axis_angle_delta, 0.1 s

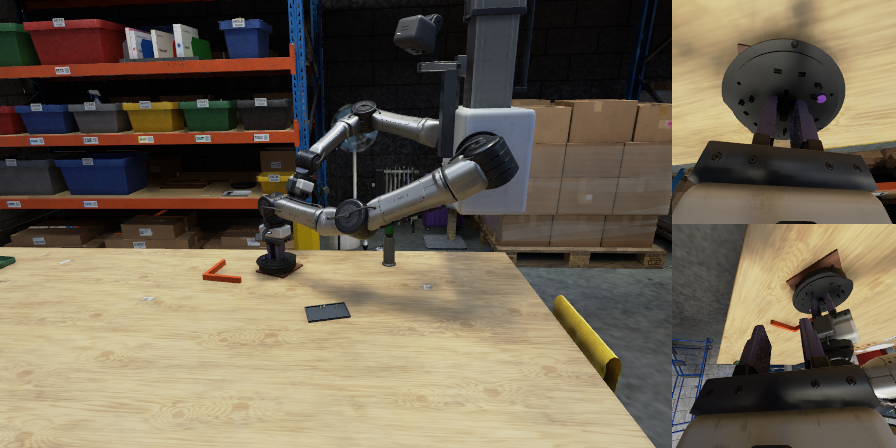R 599 -172 181, 33 27 -91, -64 77 0, 38. L 638 -34 56, 0 0 -100, 91 -42 0, 20. Base. Camera 324 1267 583, 8 -95 -31, -100 -8 -3

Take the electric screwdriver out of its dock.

right position: 0.0 0.0 0.0
left position: 0.0 0.0 1.2
base: 0.0 0.0 0.0
